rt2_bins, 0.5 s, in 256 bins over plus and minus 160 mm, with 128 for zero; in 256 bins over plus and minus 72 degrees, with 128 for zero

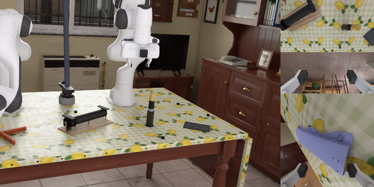R 567 -569 52, -55 -38 -75, 61 42 -67, 80. L 552 203 367, 0 0 -100, 0 100 0, 80. Camera 2086 -572 699, -85 45 -27, 44 89 9

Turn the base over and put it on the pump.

0 122 123 122 128 128 128 0 128 128 128 128 128 128 0
